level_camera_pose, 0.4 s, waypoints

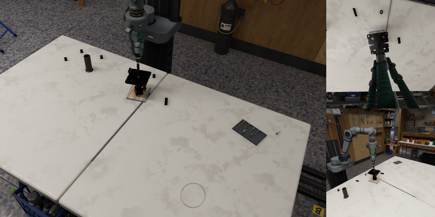R -97 811 1212, 0 100 0, 93 0 38, 32. Base. Camera 1098, 3 71 71, 100 -4 0
R476703553500600500593500538032 B500500500

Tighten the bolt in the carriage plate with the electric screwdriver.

R476704553499600500593500538001 B500501500
